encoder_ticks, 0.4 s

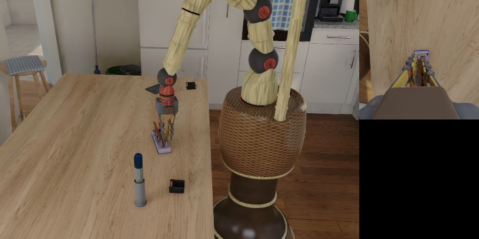R joints -19 14 34 112 -1 20 -87, 446 140 93, 1 0 -100, 96 29 1, 15. Torso joints 238. Base. Camera 330 1503 944, 4 -87 -49, -100 -5 1
1834,2209,2432,3318,2035,2272,1056,15,238,0,0,2048

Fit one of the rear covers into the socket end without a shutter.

1740,2206,2423,3312,2041,2294,964,62,238,0,0,2048
